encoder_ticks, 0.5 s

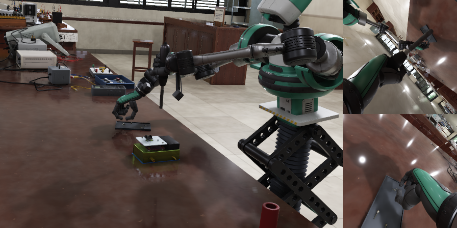R joints 52 50 -51 91 31 -65 60, 618 -301 22, 4 4 -100, 93 -37 2, 1, tips 18 35 107, 18 59 108, 6 43 74, -10 40 66, -21 39 60. L joints 118 35 -121 76 18 51 -16, 632 0 302, 65 -75 -10, 76 63 19, 0, tips 36 -63 103, 20 -36 70, 5 -35 70, -9 -30 67, -21 -29 65. Torso joints 211. Base. Camera 1105 1400 540, -37 -89 -26, -93 36 8
2644,2613,1469,3079,2398,1303,2730,1,18,35,107,18,59,108,6,43,74,-10,40,66,-21,39,60,3389,2444,673,2914,2253,2624,1867,0,36,-63,103,20,-36,70,5,-35,70,-9,-30,67,-21,-29,65,211,0,0,2048

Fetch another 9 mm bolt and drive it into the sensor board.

2641,2603,1465,3074,2387,1305,2737,1,18,35,107,18,59,108,6,43,74,-10,40,66,-21,39,60,3393,2443,670,2915,2252,2624,1872,0,34,-65,102,22,-43,56,5,-45,56,-9,-40,51,-23,-41,48,211,0,0,2048
